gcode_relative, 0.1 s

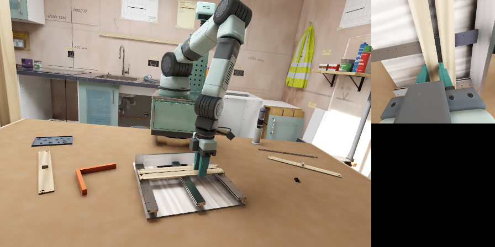R 396 79 808, 0 0 -100, -96 -29 0, 29. Camera 1062 -43 1160, -96 8 -27, 5 99 11

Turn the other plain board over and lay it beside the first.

G91 G1 X0.0 Y0.0 Z0.0 A0.0 B0.0 C0.0 S0.0
